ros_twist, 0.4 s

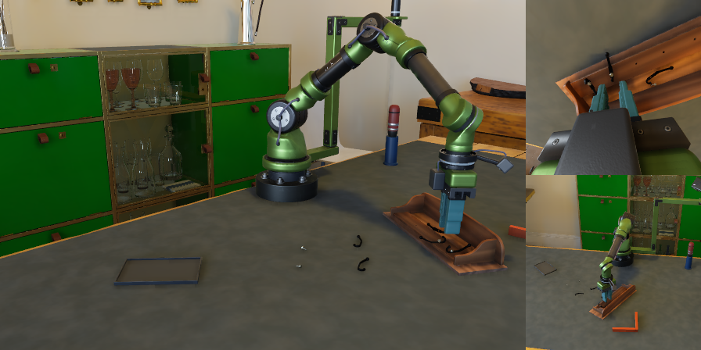R 481 -19 54, -1 0 -100, -72 69 1, 22. Camera 920 -933 443, -71 65 -29, 68 74 0

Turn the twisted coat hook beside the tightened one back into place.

twist: {linear: {x: 0.002, y: 0.001, z: -0.012}, angular: {x: -0.01, y: -0.01, z: -0.01}}
gripper: {position: 0.022}
